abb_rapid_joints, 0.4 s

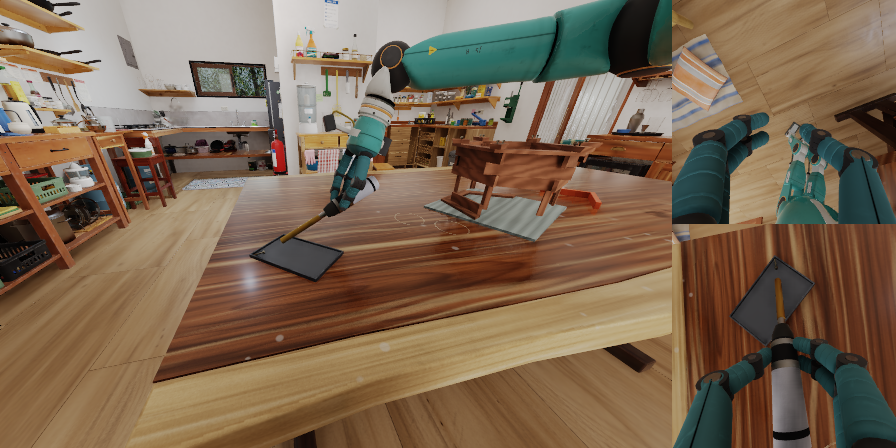R joints 34 86 -17 106 -79 71 -123, 453 -358 94, 13 37 -92, 84 -53 -10, 20, tips 0 -20 145, 12 17 147, -12 19 146. L joints 56 105 -20 89 105 -104 133, 419 524 291, 0 0 -100, 55 -83 0, 33, tips 0 26 146, 12 -24 147, -12 -24 146. Torso joints 426. Base. Head -44 25. Camera 168 -64 232, 65 -63 -42, -70 -72 0
T_ROB_R: MoveAbsJ [34.5,85.9,-16.6,105.6,-79.0,71.3,-123.3], vmax, fine, tool0;
T_ROB_R: g_MoveTo 20.4;
T_ROB_R: Set_thumb [0.0,-19.5,145.0];
T_ROB_R: Set_index [11.5,17.2,146.6];
T_ROB_R: Set_middle [-11.5,18.7,146.4];
T_ROB_L: MoveAbsJ [55.9,105.2,-19.9,88.5,104.7,-104.1,133.3], vmax, fine, tool0;
T_ROB_L: g_MoveTo 33.1;
T_ROB_L: Set_thumb [0.0,26.0,145.8];
T_ROB_L: Set_index [11.5,-24.4,147.1];
T_ROB_L: Set_middle [-11.5,-24.1,146.3];
Set_torso [426.0];
Set_base [0.0,0.0,0.0];
Set_head [-44.1,24.9];

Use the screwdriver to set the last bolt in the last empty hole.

T_ROB_R: MoveAbsJ [32.0,87.3,-15.3,107.8,-79.6,68.6,-122.8], vmax, fine, tool0;
T_ROB_R: g_MoveTo 5.5;
T_ROB_R: Set_thumb [0.0,5.6,132.9];
T_ROB_R: Set_index [11.5,-2.6,137.8];
T_ROB_R: Set_middle [-11.5,-5.0,135.6];
T_ROB_L: MoveAbsJ [55.9,105.3,-19.9,88.5,104.7,-104.1,133.3], vmax, fine, tool0;
T_ROB_L: Set_thumb [0.0,25.9,145.9];
T_ROB_L: Set_index [11.5,-24.5,147.0];
T_ROB_L: Set_middle [-11.5,-24.0,146.3];
